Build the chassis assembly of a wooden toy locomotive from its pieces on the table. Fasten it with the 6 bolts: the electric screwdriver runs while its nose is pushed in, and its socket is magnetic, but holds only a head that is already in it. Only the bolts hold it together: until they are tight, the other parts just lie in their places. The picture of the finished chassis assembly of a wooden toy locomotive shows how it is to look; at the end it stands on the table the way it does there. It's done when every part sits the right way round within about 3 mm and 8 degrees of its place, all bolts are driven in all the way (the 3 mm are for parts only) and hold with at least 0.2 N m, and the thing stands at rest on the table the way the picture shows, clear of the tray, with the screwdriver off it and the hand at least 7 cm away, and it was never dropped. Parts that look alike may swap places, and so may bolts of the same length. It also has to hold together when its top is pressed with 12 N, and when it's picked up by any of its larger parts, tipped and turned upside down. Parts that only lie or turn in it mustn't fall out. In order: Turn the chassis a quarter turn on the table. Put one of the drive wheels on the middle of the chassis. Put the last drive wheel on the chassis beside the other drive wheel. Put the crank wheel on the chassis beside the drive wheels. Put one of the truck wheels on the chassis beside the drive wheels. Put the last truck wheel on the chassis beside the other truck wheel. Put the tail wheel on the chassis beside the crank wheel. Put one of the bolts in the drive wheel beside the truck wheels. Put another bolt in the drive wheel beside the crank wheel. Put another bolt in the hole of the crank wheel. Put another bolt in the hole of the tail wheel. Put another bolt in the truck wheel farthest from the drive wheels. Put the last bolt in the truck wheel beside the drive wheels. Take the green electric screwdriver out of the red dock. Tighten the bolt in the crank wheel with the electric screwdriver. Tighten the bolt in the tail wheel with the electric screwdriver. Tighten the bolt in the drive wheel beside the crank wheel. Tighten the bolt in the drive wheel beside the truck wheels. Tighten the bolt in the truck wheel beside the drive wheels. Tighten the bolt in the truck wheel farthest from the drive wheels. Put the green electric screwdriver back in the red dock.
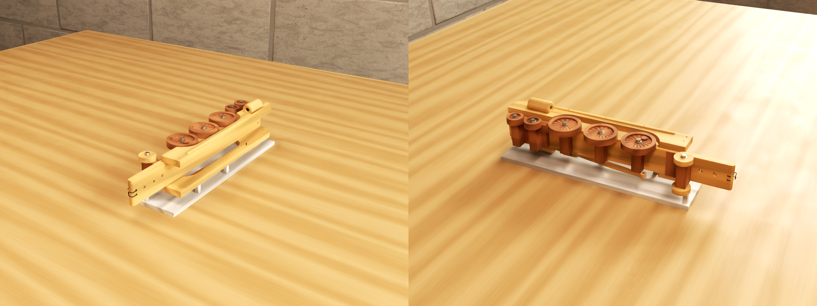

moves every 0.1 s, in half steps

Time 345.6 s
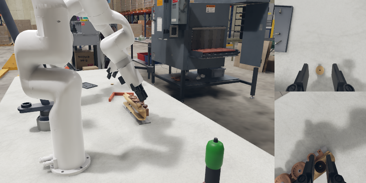C517 R508584493548587487475500403022e450472418 L453598660461587531563501577045e414480585

R524506495
R529508494501502498500
R529514494
R520518497500502500500
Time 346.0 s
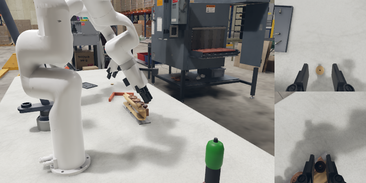C517 R513586492548587487473500404022e452473420 L453598660461587531563501577045e414480585

R510526497
R504524498
R500522500
R500516500
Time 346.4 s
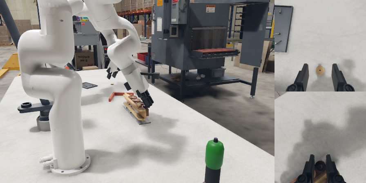C517 R514590492548587486472500404022e453473423 L453598660461587531563501577045e414480585

hold
R500504500
hold
hold
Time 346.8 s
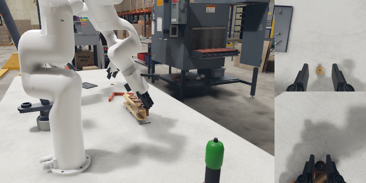C517 R514592492548587486473500404022e454474424 L453598661461587531563501577045e414480585

hold
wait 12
R500502500
R500504500
hold
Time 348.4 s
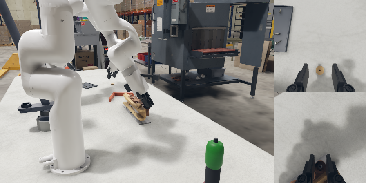C517 R514592492548587486473500404022e454474425 L453598661461587531563501577045e414480585

R500502500
R500502500
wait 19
R500502500500500500514
R500502500500500500504
hold
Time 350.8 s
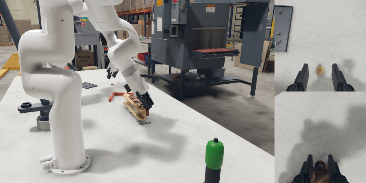C517 R514593492548587487473500404033e454474425 L453598660461587531563501577045e414480585

hold
hold
hold
hold
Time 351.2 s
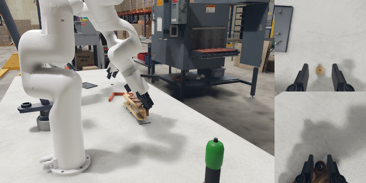C517 R514593492548587487473500404026e454474425 L453598661461587531563501577045e414480585

R500498500
R500494500
R500488500
R500484500
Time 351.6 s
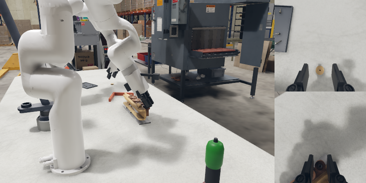C517 R514591492548587487473500404026e454474424 L453598660461587531563501577045e414480585

R500480500
R500480500
R500482500
R500488500
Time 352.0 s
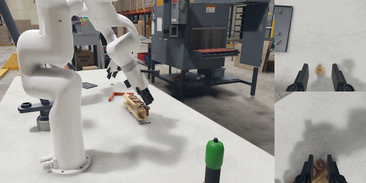C517 R514587492548587487473500404026e453473421 L453598661461587531563501577045e414480585

hold
R500496500
hold
hold
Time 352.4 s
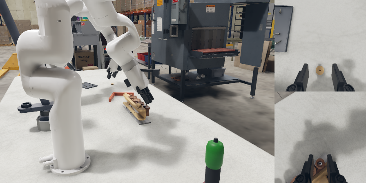C517 R514586492548587487473501404026e452473421 L453598660461587531563501577045e414480585

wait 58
L500502500
L500506500
L500516500500498500492
L498524499
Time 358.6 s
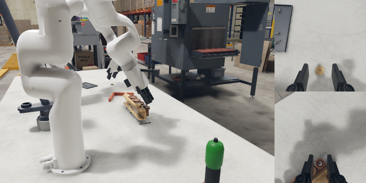C517 R514586492548587487473500404026e452473421 L453599661461587531563501578045e415481586

L498530499501500498487
L497530500
L497528500
L500520500
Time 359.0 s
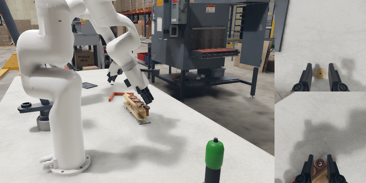C517 R514586492548587487473500404026e452473421 L452605660461587532563500578032e418483588

L500516500
L502508501
hold
hold
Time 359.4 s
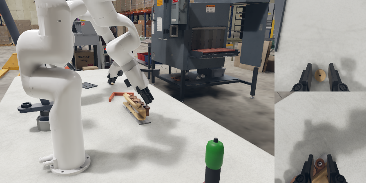C517 R514586492548587487473500404026e452473421 L452608660461587532563500578032e419483589

L500500500
hold
hold
Le511500488
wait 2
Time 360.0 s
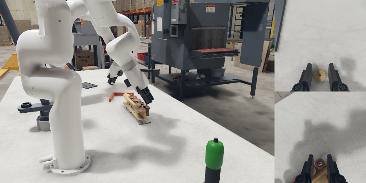C517 R514586492548587487473500404026e452473421 L453608660462587532563500577032e420484587

hold
hold
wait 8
L500500500500500500486
hold
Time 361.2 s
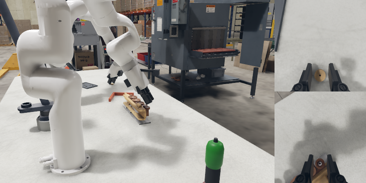C517 R514586492548587487473500404026e452473421 L452608660461587532563500578032e420484587

hold
hold
hold
hold
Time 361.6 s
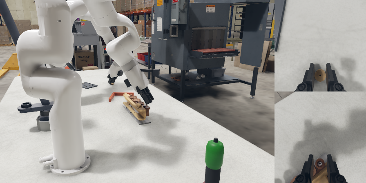C517 R514586492548587487473500404026e452473421 L452608660461587532563500578022e420484587

L500500500500500500495
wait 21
R500496500 L500498500
R501488496500500503500 L500492500
R501474488501500506500 L500484497
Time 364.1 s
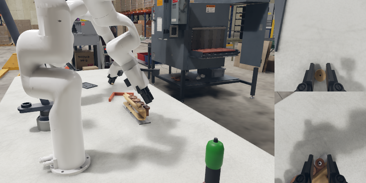C517 R514585492548587487473500404026e452473420 L452607660461587532563500578022e420483587

R503456475503500510500 L502474494
R506442462504500515500 L506470482500504500500
R512438444506500519500 L513468462498510499500
R513446425505500524500 L518472439496514499500
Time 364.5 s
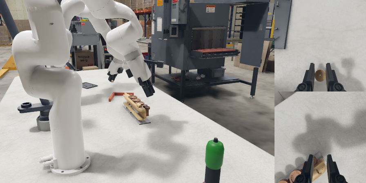C517 R515576486541591489473500404026e448472406 L453602658462587532565500576022e416480583

R515462409507500525500 L527476420497518498500
R516474398507502525500 L532484404497522498500
R515488389507502525500e476522418 L533486395496524499500
R515488392507500525500 L532484397496524499500
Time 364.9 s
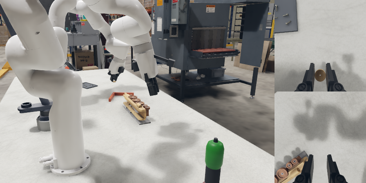C517 R518569466525597493473500404026e442475388 L459598640469588535575500566022e408475575

R515484392507500525500 L536484397497524498500
R515478396505500524500 L536486395497526498500
R512476410503500522500e483520462 L537484400498524499500
R512474424504502518500 L535484396498526499500
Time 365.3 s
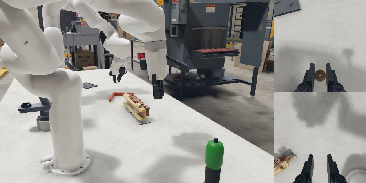C517 R521565442506600499473501404026e436480376 L467594616478589539587500549022e401473568

R509478452502500511500 L533484398498524499500
R505486469500500507500 L535482392498526499500
L536482395500524500500
L535482399500524500500
